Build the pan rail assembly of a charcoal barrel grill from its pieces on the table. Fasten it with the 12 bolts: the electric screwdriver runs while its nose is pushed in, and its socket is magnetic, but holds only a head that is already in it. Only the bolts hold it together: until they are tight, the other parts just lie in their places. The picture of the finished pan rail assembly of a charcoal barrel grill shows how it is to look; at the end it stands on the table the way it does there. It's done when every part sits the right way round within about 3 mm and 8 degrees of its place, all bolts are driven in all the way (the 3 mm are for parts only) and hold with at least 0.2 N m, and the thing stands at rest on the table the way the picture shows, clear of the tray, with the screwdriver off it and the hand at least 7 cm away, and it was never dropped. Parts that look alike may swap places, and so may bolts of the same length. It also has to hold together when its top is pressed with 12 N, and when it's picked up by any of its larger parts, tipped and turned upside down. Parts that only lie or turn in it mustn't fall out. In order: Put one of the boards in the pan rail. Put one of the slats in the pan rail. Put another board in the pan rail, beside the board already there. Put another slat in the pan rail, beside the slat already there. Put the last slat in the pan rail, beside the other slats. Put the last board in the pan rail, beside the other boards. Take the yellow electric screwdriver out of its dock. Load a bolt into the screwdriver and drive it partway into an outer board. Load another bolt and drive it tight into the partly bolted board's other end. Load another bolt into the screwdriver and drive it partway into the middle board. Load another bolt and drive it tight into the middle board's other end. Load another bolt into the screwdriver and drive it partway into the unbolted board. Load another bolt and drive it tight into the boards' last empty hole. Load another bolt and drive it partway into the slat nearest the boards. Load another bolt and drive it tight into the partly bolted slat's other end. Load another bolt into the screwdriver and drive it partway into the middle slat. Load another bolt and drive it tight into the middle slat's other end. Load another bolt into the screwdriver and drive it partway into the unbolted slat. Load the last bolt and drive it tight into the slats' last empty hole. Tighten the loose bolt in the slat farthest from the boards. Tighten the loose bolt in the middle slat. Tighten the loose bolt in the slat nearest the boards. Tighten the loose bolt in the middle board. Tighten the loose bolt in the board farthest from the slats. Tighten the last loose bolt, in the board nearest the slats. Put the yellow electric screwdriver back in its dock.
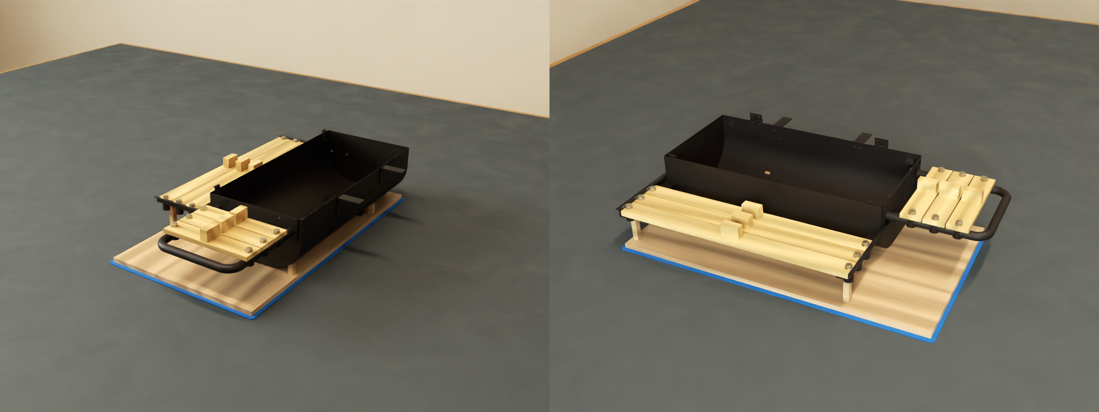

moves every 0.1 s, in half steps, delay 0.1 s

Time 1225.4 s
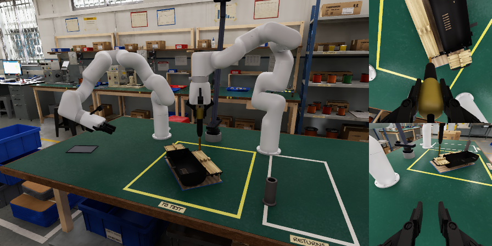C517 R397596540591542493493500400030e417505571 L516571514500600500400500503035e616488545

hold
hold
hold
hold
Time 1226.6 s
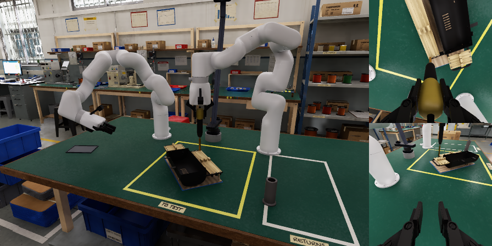C517 R397596540591542493493500400030e417505571 L516571514499600499400499503035e616488545

hold
L500510500
hold
hold
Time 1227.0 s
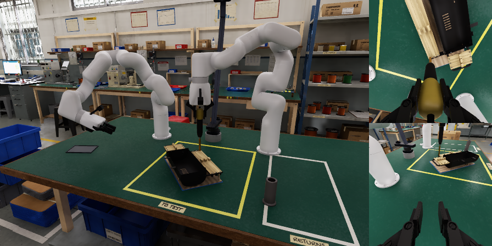C517 R397596540591542493493500400030e417505571 L515572514500600499400500503035e616488545

L503508501
hold
L503510501
hold
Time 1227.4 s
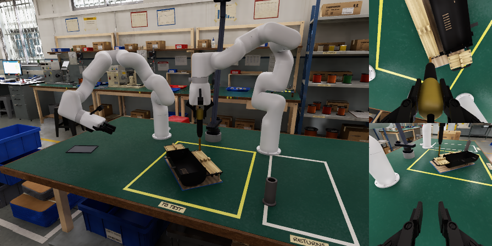C517 R397596540591542493493500400030e417505571 L516572514500600499400500503035e616488545

hold
hold
hold
L503512501
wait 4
L501512502
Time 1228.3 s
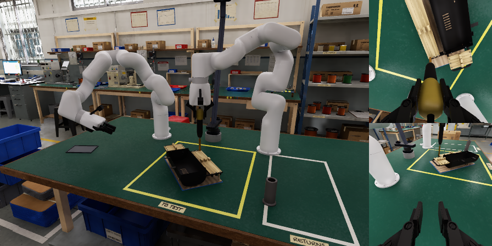C517 R397596540591542493493500400030e417505571 L516572514500600499400500503035e616488545

hold
hold
L503510501
hold
